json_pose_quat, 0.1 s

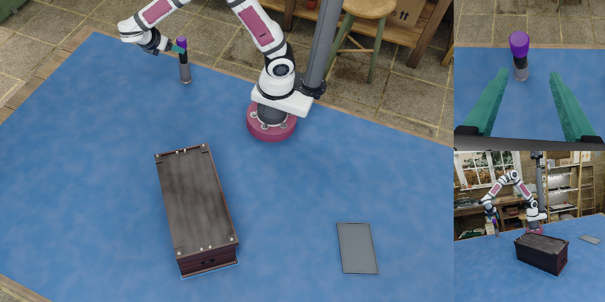R 16 -346 220, -67 4 -74, 8 100 -2, 54. Camera 835 221 1068, -51 -24 -82, -42 91 0
{"arm": {"position": [0.016, -0.346, 0.220], "rotation": [0.360, -0.038, -0.932, -0.006], "gripper": 0.054}}

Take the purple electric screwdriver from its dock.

{"arm": {"position": [-0.026, -0.363, 0.209], "rotation": [0.343, -0.078, -0.936, -0.026]}}
